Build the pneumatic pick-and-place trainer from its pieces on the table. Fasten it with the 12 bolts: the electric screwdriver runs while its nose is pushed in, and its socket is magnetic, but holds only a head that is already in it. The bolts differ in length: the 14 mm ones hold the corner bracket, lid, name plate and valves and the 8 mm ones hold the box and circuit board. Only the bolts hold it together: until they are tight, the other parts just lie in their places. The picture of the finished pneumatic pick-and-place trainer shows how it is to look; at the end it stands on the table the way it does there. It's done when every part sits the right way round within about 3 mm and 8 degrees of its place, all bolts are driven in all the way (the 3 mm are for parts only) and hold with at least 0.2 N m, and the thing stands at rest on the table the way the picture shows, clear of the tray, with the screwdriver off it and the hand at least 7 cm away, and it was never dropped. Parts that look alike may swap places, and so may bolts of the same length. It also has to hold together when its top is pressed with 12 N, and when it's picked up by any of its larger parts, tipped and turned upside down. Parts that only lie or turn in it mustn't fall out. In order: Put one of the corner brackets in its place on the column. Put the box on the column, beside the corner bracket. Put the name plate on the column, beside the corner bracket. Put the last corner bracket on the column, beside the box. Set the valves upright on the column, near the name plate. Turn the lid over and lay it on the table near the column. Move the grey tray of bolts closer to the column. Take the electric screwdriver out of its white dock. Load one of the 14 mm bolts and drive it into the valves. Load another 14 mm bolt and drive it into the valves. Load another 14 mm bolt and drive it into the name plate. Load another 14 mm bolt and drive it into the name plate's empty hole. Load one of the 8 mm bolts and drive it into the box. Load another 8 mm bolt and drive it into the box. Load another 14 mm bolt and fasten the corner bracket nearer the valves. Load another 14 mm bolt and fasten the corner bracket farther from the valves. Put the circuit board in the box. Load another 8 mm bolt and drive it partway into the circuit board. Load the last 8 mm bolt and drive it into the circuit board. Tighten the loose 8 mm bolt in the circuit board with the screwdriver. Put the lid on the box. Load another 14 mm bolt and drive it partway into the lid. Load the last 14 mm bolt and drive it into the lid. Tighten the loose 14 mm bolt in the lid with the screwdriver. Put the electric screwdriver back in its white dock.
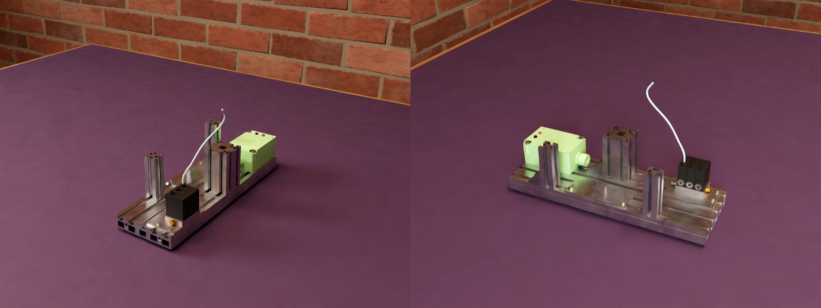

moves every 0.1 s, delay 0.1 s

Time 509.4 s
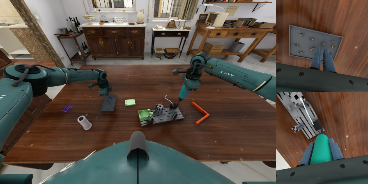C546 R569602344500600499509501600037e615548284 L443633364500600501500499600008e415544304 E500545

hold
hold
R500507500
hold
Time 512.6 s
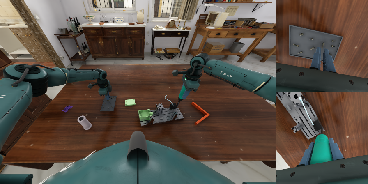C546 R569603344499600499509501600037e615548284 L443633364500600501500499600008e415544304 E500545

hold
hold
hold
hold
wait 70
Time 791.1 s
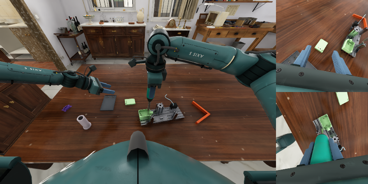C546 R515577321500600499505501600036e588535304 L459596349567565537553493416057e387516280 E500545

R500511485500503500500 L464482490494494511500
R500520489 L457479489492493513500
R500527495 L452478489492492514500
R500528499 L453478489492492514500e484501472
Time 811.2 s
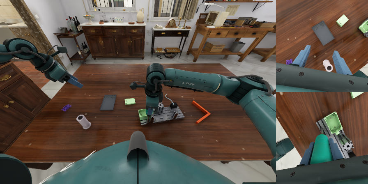C546 R515600314500600499509501600036e589552302 L423576340531590530571499430060e373515257 E500545

R499503500 L493507502498493500503
R500501500 L488512502497487499500e496510500
R500497500 L483517502495482499496e494517499
R499492500 L477523502494477499500e494520499
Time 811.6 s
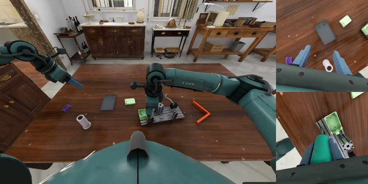C546 R515600314499600499509501600036e589552301 L419581340527591531580496440060e372520257 E500545

R499486500 L474525503493474499494e496520500
R499477500 L472526502492472499504e497519501
R500474499 L472526502493471499500e498517503
R500471500 L472526503493471499500e499515504
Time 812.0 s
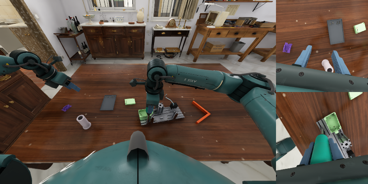C546 R515593314499600499509501600036e589548302 L408591341517594529596490474054e371527257 E500545

R501470501e499480503 L472526502493471499495
R506474503 L473526502492472499500
R514475507500502500500e511478496 L473525502492472499495
R525482512500504500500 L473526502493472499500
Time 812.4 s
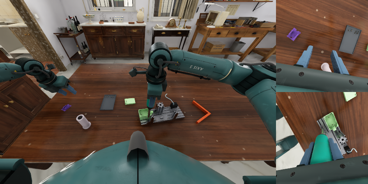C546 R516582314499600499509501600036e590542303 L398599342509596525599488511049e371530259 E500545

R534489517500505500500 L474526501493472499500
R543494520500506500500 L474527501493472499500
R547495522500507500500 L475525502493472499500
R550496523500507500500 L474526501493472499500e507513515
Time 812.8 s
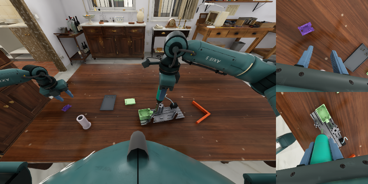C546 R529577321499600499516501599036e600538297 L387611343502599516585490551048e373532265 E500545

R550496524500507499500e526496479 L475526500493472499500
R549495523500507499500 L477527500493474499500
R548494523500507500500 L480526501494477499500
R544496520500507500500 L486525501496484499500
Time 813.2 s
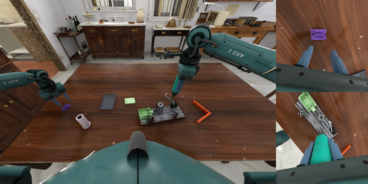C546 R553574332499600499527501596036e613536287 L376622343500600505554496584048e378537274 E500545

R537497517501506499500 L491522501497489500500
R526497513501504499500 L495517501
R516497509500502500500 L498511501
R508498504500501500500
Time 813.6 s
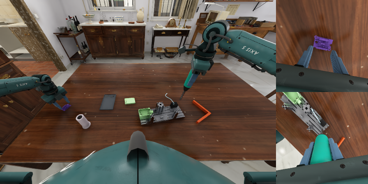C546 R567573338499600499534501594036e616536284 L372630344500600501542500591048e381541278 E500545

L500502500500500500500
hold
hold
hold
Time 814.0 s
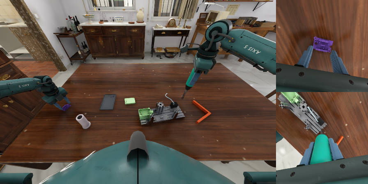C546 R568573339499600499535501594036e616536283 L372631344499600501542499591048e381542278 E500545

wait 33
L499500500500500500497
L499502500
L499504501500500500497
L500506502
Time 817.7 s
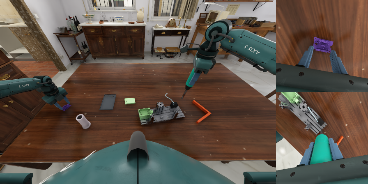C546 R568573339499600499535501594036e616536283 L372632344499600501542500591042e381542278 E500545

L500506502
L500505501
L499503500
hold
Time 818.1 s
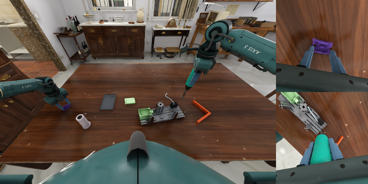C546 R568573339499600499535501594036e616536283 L372634344499600501542500591042e382543279 E500545

hold
L500500500
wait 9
L500501500
hold
L500502500
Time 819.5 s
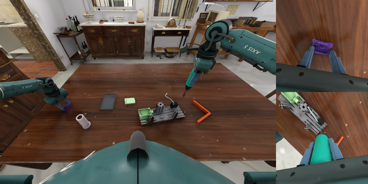C546 R568573339499600499535501594036e616536283 L372634344499600501542500591042e382544279 E500545

L500502500
L500503500
hold
L500502500
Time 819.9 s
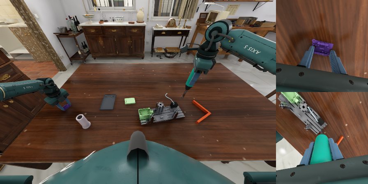C546 R568573339499600499535501594036e616536283 L372635344499600501542500591042e383544280 E500545

L500502500
L500503499
L500503499
hold
L500500500
